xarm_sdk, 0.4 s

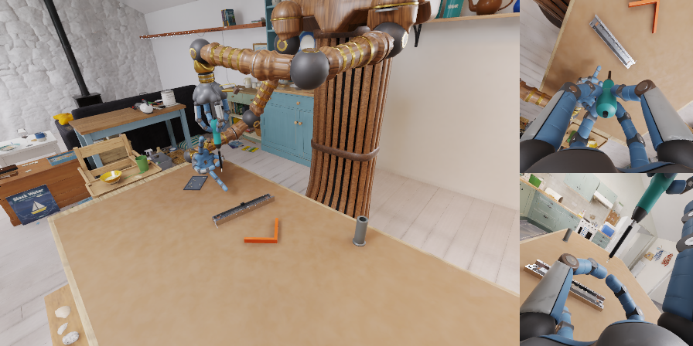R 596 -263 197, 10 99 13, 98 -7 -19, 4, tips 0 -12 163, 146 0 157, 0 12 162, -139 0 164. L 602 -200 406, -4 -2 -100, 20 98 -3, 29, tips 0 25 178, 23 0 178, -1 -23 178, -26 1 177. Base. Camera 1161 658 737, -59 -65 -49, -71 70 -7
right.set_servo_cartesian([595.9, -263.4, 197.1, -56.8, -76.7, -38.0])
right.set_gripper_position(17)
right.move_thumb(0.0, -11.9, 162.6)
right.move_index(145.9, -0.1, 157.3)
right.move_middle(0.0, 11.6, 162.3)
right.move_ring(-139.1, -0.2, 163.6)
left.set_servo_cartesian([602.1, -200.5, 406.5, -178.3, -2.2, 168.2])
left.set_gripper_position(124)
left.move_thumb(0.0, 24.6, 177.9)
left.move_index(22.9, 0.1, 178.5)
left.move_middle(-0.8, -23.5, 178.1)
left.move_ring(-25.7, 1.0, 176.8)
base.move(0.0, 0.0, 0.0)

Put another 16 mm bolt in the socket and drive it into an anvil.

right.set_servo_cartesian([563.2, -252.8, 168.7, -86.9, -54.0, -7.8])
right.set_gripper_position(16)
right.move_thumb(0.0, -11.2, 162.7)
right.move_index(145.8, -0.1, 157.4)
right.move_middle(0.0, 11.7, 162.3)
right.move_ring(-142.1, -0.2, 160.5)
left.set_servo_cartesian([581.2, -149.7, 344.0, -178.4, -3.4, 183.3])
left.set_gripper_position(59)
left.move_thumb(1.0, -6.4, 157.9)
left.move_index(-16.1, -0.7, 150.5)
left.move_middle(-0.7, 19.4, 146.2)
left.move_ring(17.3, -0.1, 144.7)
